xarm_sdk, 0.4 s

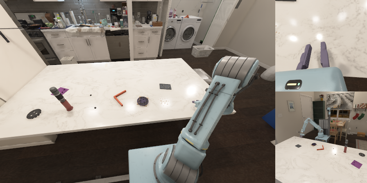R 437 -355 820, 74 9 -66, 12 -99 0, 27. Base. Camera 21 175 1397, 71 -8 -70, -12 -99 0
arm.set_servo_cartesian([436.6, -355.2, 820.4, 179.7, -48.5, 7.1])
arm.set_gripper_position(315)
base.move(0.0, 0.0, 0.0)

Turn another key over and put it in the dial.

arm.set_servo_cartesian([416.6, -448.4, 823.2, 179.6, -52.3, -1.2])
arm.set_gripper_position(321)
